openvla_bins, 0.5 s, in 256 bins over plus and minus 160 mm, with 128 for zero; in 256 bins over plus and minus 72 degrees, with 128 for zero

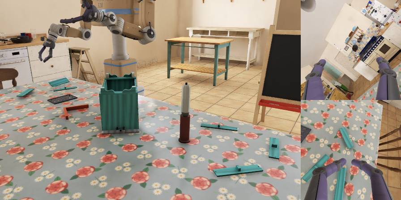R -737 -274 1697, -36 93 -11, -88 -29 36, 12, tips 0 -20 143, 0 9 142. L -363 -416 1121, -59 5 -80, -58 67 47, 126, tips 0 75 146, 0 -74 147. Base. Camera 494, -1 -94 -33

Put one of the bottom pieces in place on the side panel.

148 193 173 162 146 99 64 128 124 131 128 139 132 128 128 128 128 128 128 255 128 128 128 128 128 128 128 128 128
